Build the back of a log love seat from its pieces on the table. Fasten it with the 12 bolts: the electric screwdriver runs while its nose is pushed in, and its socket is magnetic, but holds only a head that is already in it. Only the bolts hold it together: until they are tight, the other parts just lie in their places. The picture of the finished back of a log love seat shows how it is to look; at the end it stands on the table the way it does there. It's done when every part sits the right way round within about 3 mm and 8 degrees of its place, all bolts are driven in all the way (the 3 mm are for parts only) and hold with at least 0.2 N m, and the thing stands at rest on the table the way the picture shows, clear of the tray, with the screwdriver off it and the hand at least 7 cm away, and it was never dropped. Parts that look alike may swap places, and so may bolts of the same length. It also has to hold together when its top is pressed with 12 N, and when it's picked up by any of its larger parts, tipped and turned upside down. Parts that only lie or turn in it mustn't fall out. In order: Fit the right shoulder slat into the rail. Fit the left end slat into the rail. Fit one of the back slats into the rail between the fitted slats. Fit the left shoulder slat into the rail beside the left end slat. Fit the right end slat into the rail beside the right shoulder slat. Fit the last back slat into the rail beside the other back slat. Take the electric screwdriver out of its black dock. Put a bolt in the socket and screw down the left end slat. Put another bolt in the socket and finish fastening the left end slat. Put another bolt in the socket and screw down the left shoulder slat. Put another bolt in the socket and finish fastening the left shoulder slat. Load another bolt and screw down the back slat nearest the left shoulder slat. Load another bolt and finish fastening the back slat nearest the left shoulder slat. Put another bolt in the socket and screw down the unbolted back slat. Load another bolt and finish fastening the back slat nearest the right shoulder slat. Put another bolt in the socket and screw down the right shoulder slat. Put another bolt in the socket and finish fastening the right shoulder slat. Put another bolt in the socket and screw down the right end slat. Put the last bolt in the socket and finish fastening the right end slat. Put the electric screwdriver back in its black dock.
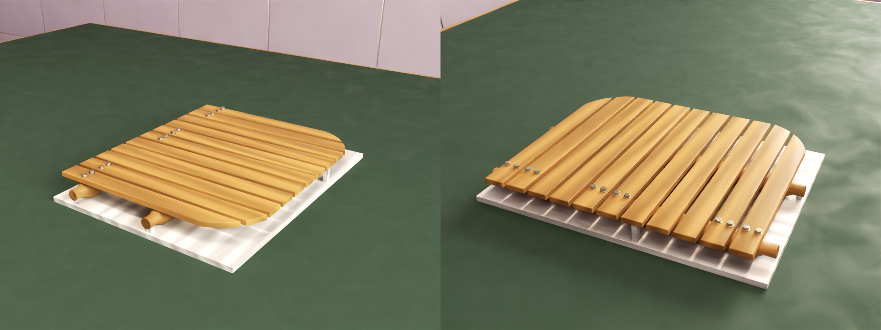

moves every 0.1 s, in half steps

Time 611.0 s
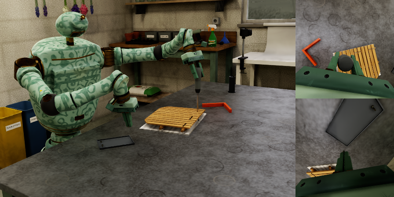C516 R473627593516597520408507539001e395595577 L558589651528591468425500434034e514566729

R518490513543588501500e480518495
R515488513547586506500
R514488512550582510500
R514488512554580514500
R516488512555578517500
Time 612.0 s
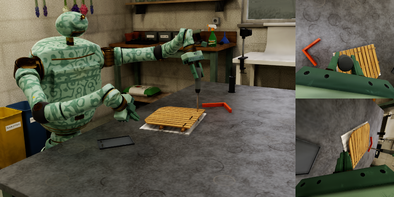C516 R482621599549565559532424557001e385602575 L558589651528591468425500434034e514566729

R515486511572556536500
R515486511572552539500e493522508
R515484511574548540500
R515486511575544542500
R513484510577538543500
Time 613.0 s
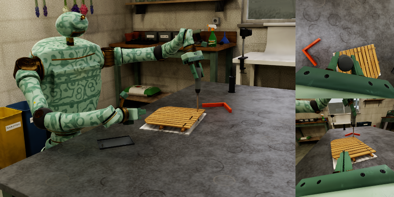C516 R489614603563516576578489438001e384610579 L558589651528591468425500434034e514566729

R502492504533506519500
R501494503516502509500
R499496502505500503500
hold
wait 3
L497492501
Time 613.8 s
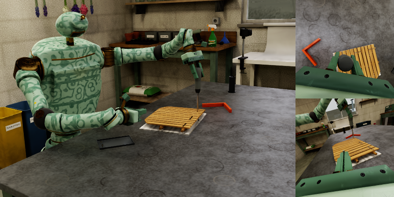C516 R489614603563511577577500436001e384610579 L558589651528591468425500434034e514566729

L497482501
L491468495
L481454489500502500500
L468450480500504500500
L456456468500508500500
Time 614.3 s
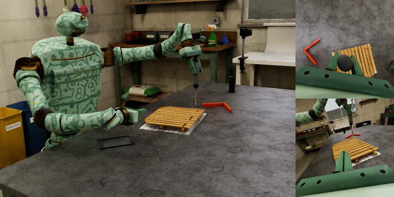C516 R489614603563512577577500436001e384610579 L555581648527591468424500435034e514562726

L441464458500508500500
L427472450500510500500
L422474447500510500500
L426474444500510500500
L429472446500510500500
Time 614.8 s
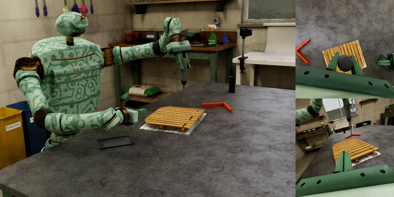C516 R489614603563512577577500436001e384610579 L538574635525591466419500442034e513557718

L428472448500512500500
L428472448500512500500
L427472447500510500500
L426474444500510500500
L424474443498510499500
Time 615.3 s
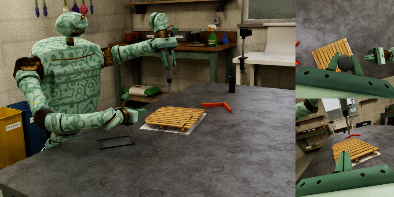C516 R489614603563511577577500436001e384610579 L519568621521591464414500450034e510550705

L420476439498510499500
L410478435500512500500
L407482436500510500500
L411484438497508501500
L429490451
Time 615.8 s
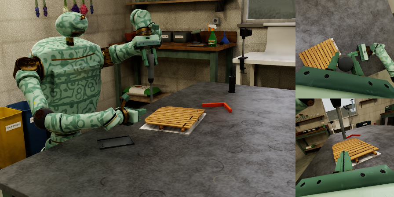C516 R489614603563511577577500436001e384610579 L497563605518591462410500457034e503544689

L452494468500502500500e480496463
Re499502502 L474496485500502500500
L490496494
hold
L498500503
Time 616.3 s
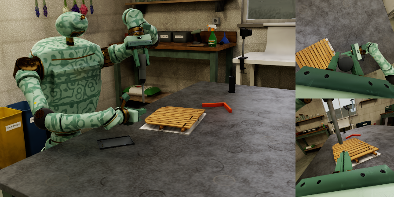C516 R489613603563511577577500437001e385610580 L490562600517591461409500459034e500542684

hold
hold
hold
hold
hold
hold
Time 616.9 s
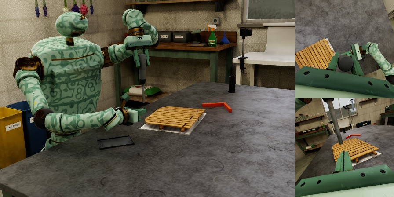C516 R489614603563512577577500436001e384611580 L490563600517591462409500459034e500543684

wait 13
R497488501
R497476501
R497474501
R499480502
R499486502
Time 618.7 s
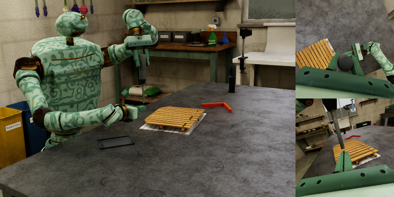C516 R489609603563512577577500436001e384609578 L490563600517591462409500459034e500543684

R500488500
R500490500
R499492502
R499490502
R497488501
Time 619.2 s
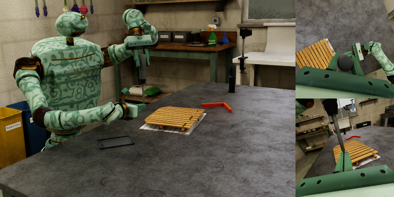C516 R489608603563512577577500436001e384608578 L490563600517591462409500459034e500542684

R497484501
R497482501
R500482500
R499486502
R499488502
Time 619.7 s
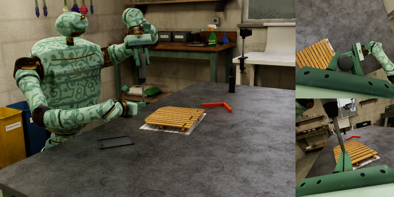C516 R489605603563513577577500436001e384607577 L490562600518591461409500458034e500542684

hold
R500498500
R498504499
R497504501
R499502502
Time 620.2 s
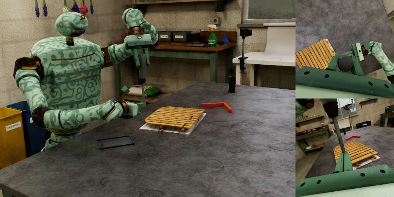C516 R489606603563512577577500436001e384608577 L490562600517590461409500459034e500542684

R499500502
hold
hold
hold
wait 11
R499498502501500498514
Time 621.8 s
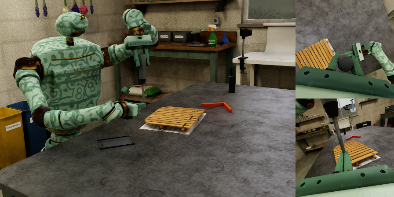C516 R489607603563512577577500436001e384608578 L490563600517591461409500459034e500543684

R499498502501500498512
hold
hold
R497500501
R494500494
R486502485496500500500
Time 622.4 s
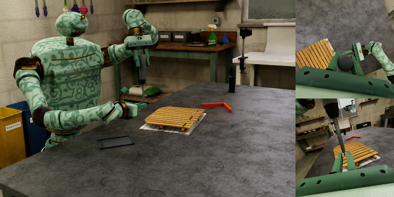C516 R489607602563511577577500436013e384608578 L490563600517591462409500459034e500543684

R468510471485500503503
R455518458470498504497
R445528455453492506500 L500496504
R444536457438488508495 L508500509
R441542458430482511500 L526504524500498500500
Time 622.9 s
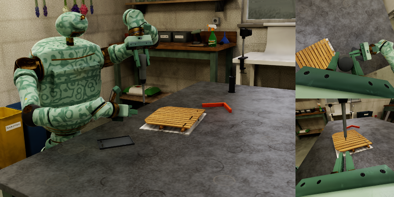C516 R478613592559538571580484442008e375602570 L491563601517591462409500459034e501543685

R441544458426478513500 L543508538500494500500
R439544454425472515500 L564510553500492500500
R439540454427468519500 L580512561500492500500
R438538451430464522500 L586512567500492500500
R436538450433462524500 L587512570502490501500e526530563
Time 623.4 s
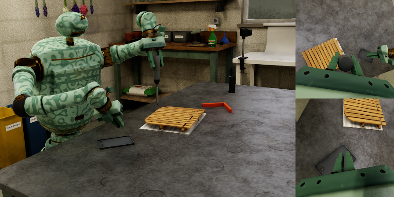C516 R462624580536583543593470481008e371590564 L508567613520591462412500453034e508548699

R435538449436458528500 L588510573500488500500
R435536452441460531500 L587512574501490498500
R444528457451464530500 L587512574501490498500
R455520465462470527500 L585514569500490500500
R471512479476480518500 L586516567500490500500
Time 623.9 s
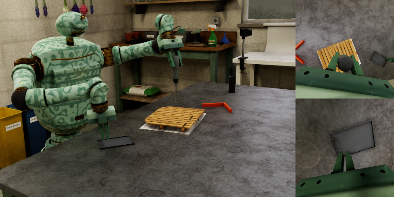C516 R447632568505600506597494523008e372583562 L531571632523591465416500445034e513554715

R484508491487488511500 L590518569500490500500
L589522571500490500500
R497500501 L585528569500490500500
L574538560500490500500
L561542551501492498500
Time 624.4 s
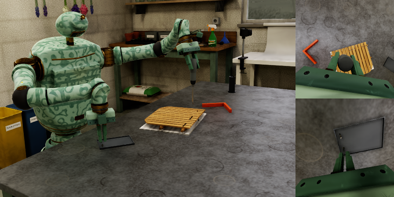C516 R446633567500600500596500528008e373582562 L554578649526591467421499438034e514561726

L539534533
L519520520500498500500
L505508507
L501500503
hold
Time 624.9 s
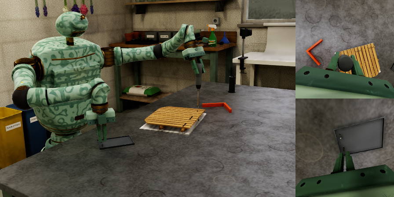C516 R446633567500600500596500528008e373582562 L560584654527591467423500437034e514564729

L497496501
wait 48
R499502502 L497500501
R499510502 L497504501
R499518502 L497510501
R498522499 L497512501
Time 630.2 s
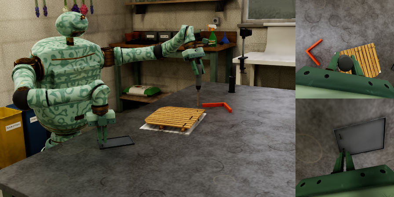C516 R446635567500600500596500528008e373583562 L559586653527591467423500437034e514565730

R498522499 L497510501
R498518499500502500500 L497506501
R498512499 L497504501
R498508499 L497504501
L498504499
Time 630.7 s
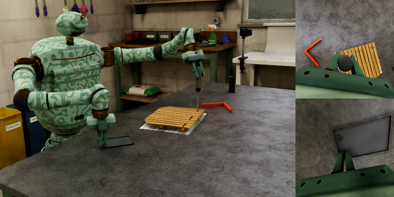C516 R446639567500600500596500527008e373586563 L559588653527591467423500437034e513566730

R497502501 L499504502
L499504502
L497504501
L497502501
L497500501
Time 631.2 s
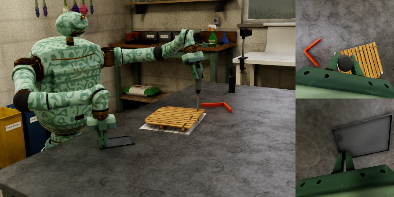C516 R446639567500600500596500527008e373586563 L559590653527591467423500437034e513567731

hold
L498500499
hold
hold
hold
R497502501500500500492
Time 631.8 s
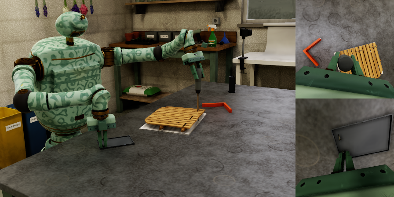C516 R446639567500600500596500527008e373586563 L559590653527591468423500437034e513567731

L500502500
L500506500
R498502499 L499510502
L497512501
L499510502500500500500
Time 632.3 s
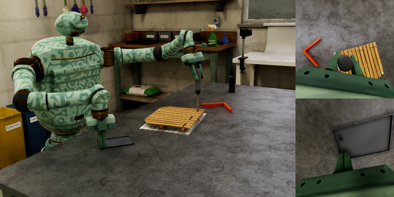C516 R445639567500600500596500527001e373586563 L559591653527590467423500437034e513567731

L500510500
hold
L501510498
L500510500
L500512500
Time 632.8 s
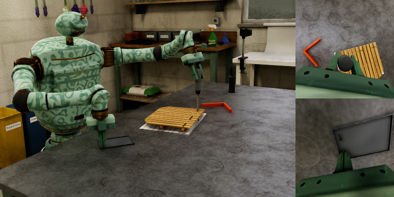C516 R445639567500600500596500527001e373586563 L559591653528590467423500437034e513568731

hold
hold
hold
L502512501
hold
